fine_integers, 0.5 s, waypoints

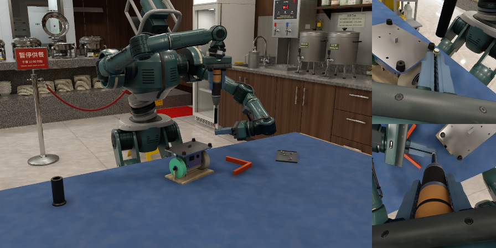R 433 104 363, 0 0 -100, -26 -97 0, 37. L 438 111 169, -69 -70 -19, -71 71 0, 3. Base. Camera 1632 -723 590, -84 48 -26, 50 87 -1
43261,10401,36271,31105,-4094,4,3706,43810,11143,16898,6837,-16586,5722,278,0,0,0

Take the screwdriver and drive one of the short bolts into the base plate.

43276,10480,33999,31109,-4091,2,3111,43824,11131,16990,6839,-16582,5718,330,-17,7,0
